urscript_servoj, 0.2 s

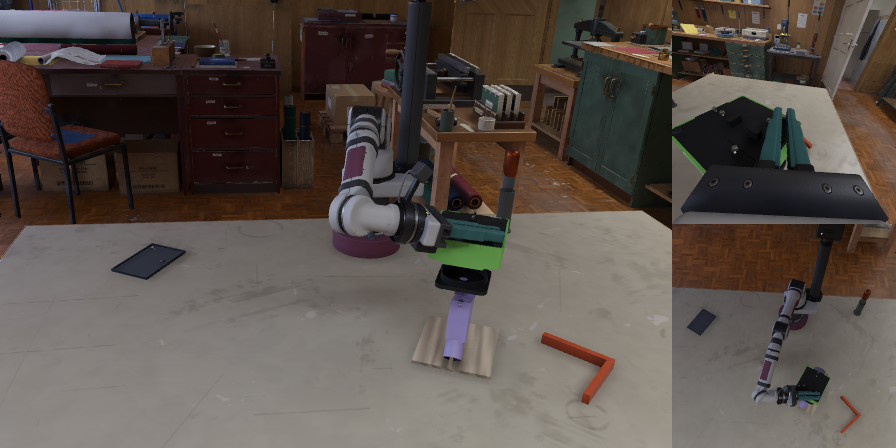R joints 14 67 42 24 131 19, 522 101 263, -9 97 -20, 100 10 0, 6. Camera 1390 -289 674, -91 14 -40, 14 99 3
servoj([0.2459, 1.1744, 0.7363, 0.4275, 2.2882, 0.3259])
rq_move(236)

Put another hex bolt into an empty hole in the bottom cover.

servoj([0.2476, 1.1823, 0.7194, 0.4145, 2.2998, 0.3284])
rq_move(255)
